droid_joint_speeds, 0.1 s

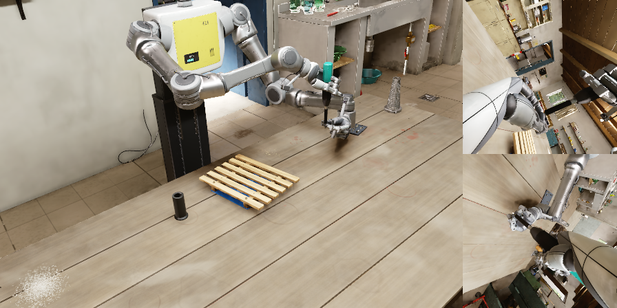R joints 71 22 -61 90 51 -45 -77, 754 169 325, 89 34 -31, -46 75 -47, 0, tips 25 80 121, 25 84 103, 6 48 80, -12 46 77. L joints 28 12 18 67 104 -75 15, 693 164 177, -19 -94 28, -98 20 3, 0, tips 19 -45 122, 20 -57 123, 7 -48 68, -11 -46 60. Torso joints 753. Base. Camera 1603 -912 876, -71 50 -50, 61 79 -7

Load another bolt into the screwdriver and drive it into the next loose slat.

[0.00, -0.03, -0.01, -0.02, -0.02, 0.00, 0.01, 1.00, 0.000, 0.000, 0.000, 0.000, 0.000, 0.000, 0.000, 0.000, 0.000, 0.000, 0.000, 0.000, 0.00, 0.00, 0.00, 0.00, 0.00, 0.00, 0.00, 1.00, 0.000, 0.000, 0.000, 0.000, 0.000, 0.000, 0.000, 0.000, 0.000, 0.000, 0.000, 0.000, 0.000, 0.000, 0.000, 0.00]
